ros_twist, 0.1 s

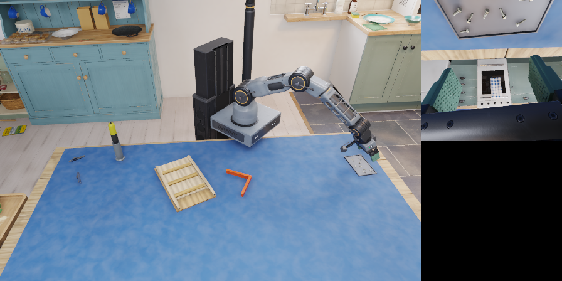R 684 176 100, 31 40 -86, -83 56 -4, 94. Base. Camera 910 -1187 1085, -54 58 -61, 74 67 -3

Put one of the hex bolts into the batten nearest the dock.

twist: {linear: {x: -0.010, y: 0.007, z: 0.001}, angular: {x: -0.46, y: -0.26, z: 0.79}}
gripper: {position: 0.094}
cmd_vel: {linear: {x: 0.000, y: 0.000}, angular: {z: 0.00}}
